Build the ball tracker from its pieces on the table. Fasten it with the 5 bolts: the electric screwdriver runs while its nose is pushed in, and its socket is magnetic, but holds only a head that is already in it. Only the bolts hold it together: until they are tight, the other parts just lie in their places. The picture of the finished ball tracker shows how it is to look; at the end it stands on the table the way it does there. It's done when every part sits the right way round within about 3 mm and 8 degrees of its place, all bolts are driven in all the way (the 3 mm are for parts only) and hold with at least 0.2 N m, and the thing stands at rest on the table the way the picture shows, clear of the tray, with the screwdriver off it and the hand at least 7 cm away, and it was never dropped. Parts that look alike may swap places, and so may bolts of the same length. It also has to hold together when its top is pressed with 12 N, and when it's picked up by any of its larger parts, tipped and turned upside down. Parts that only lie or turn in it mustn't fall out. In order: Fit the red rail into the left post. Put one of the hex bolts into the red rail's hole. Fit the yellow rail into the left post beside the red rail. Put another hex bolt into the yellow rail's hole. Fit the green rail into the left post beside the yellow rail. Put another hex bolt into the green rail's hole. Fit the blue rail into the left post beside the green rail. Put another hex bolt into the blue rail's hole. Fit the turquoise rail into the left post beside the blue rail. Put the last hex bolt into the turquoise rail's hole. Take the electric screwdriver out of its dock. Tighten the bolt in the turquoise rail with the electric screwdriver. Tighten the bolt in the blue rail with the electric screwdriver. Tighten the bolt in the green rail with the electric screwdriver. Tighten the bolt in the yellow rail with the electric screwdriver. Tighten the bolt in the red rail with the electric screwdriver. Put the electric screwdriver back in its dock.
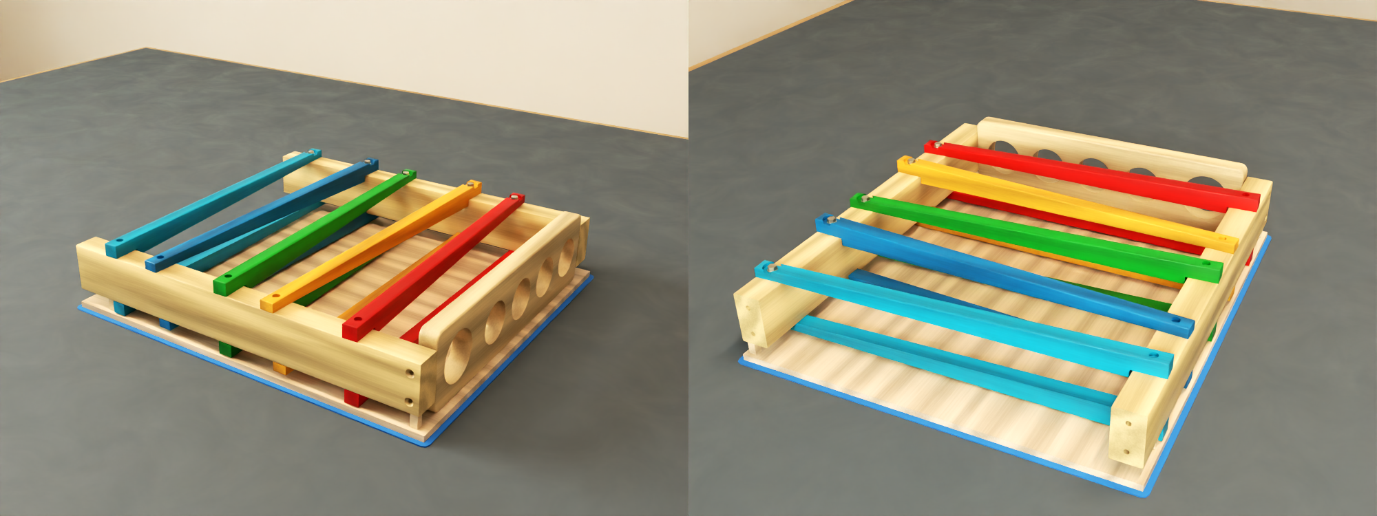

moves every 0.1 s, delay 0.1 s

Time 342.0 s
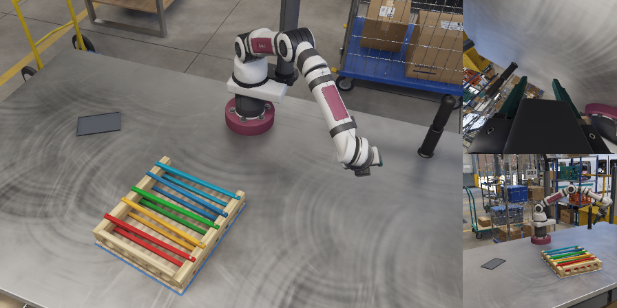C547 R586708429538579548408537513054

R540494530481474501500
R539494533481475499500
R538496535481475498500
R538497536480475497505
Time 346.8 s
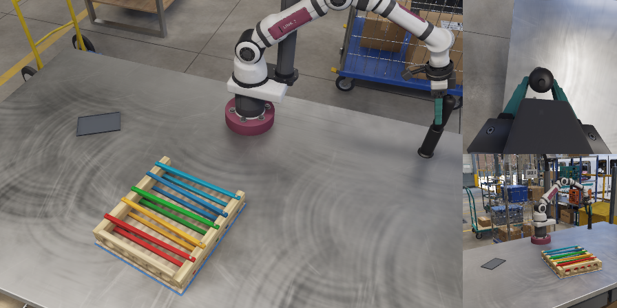C547 R647710473529595491467501406045

R507502497
R504501499
R502500500500500500503
hold
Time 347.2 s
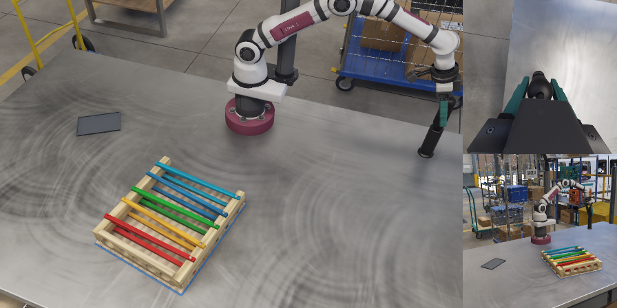C547 R650711472529595491467501406045

R500500500500500500460
R500500500500500500460
R500500500500500500460
hold
R499500499499500500464
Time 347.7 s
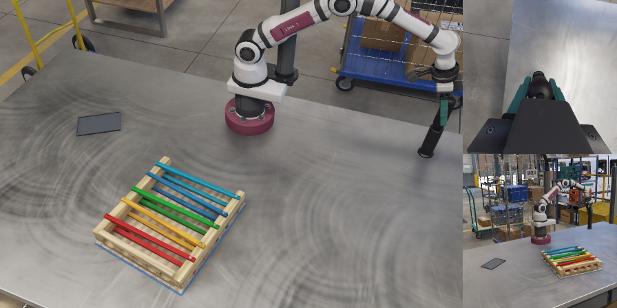C547 R650711472529595491467501406036

hold
hold
R500500499500500500500
hold
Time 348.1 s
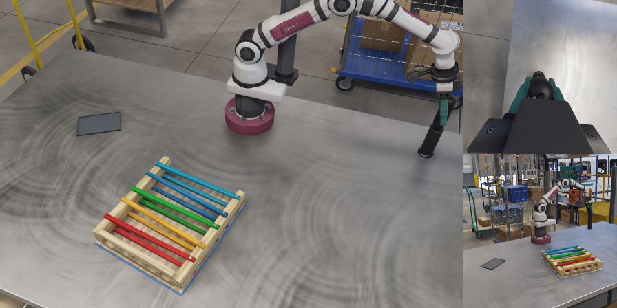C547 R650711472530595491467501406036

hold
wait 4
R500497499
R500493500
R500485500
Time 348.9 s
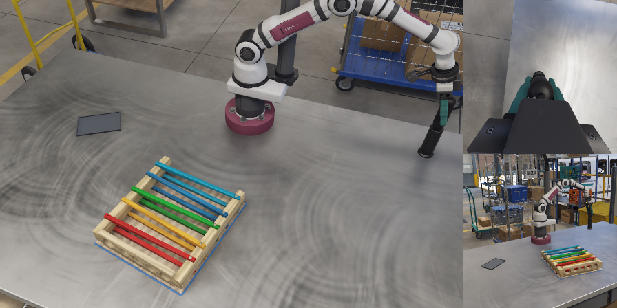C547 R650710472530595491467502406036

R500477501
R500469500
R500463500
R500459500
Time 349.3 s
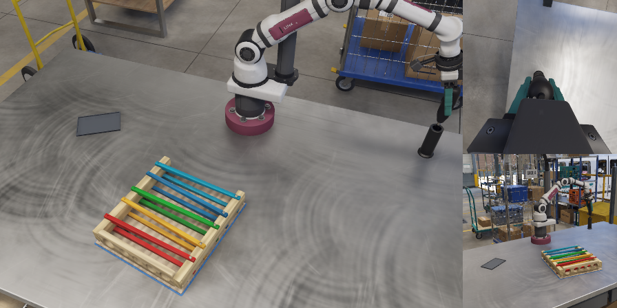C547 R650699472529595491467501406036

R499460497500501500500
R495466490500502500500
R489474481500504500500
R481483470499507500500
